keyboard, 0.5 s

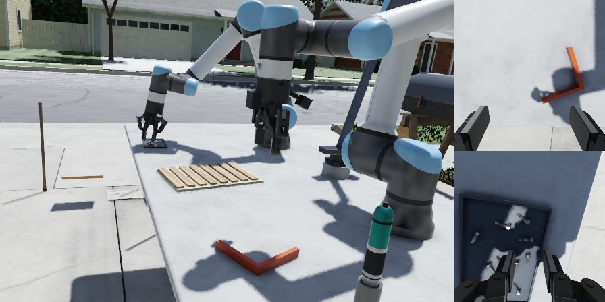R -304 402 1624, -16 99 -7, -89 -17 -43, 32. L 107 213 860, 0 100 0, 31 0 -95, 85. Camera 443, 2 26 96, 100 -7 0

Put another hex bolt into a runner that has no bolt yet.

R> d1 f3 s1 e4 x19
